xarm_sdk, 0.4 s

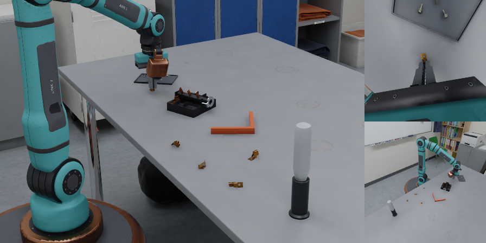R 558 -49 25, -1 1 -100, 76 -64 -1, 4. Base. Camera -1161 -1178 764, 79 47 -40, 49 -87 -3
arm.set_servo_cartesian([557.7, -49.5, 25.5, -179.6, 0.0, 49.9])
arm.set_gripper_position(33)
base.move(0.0, 0.0, 0.0)

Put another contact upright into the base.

arm.set_servo_cartesian([557.6, -50.0, 31.3, -179.6, 0.0, 49.9])
arm.set_gripper_position(43)
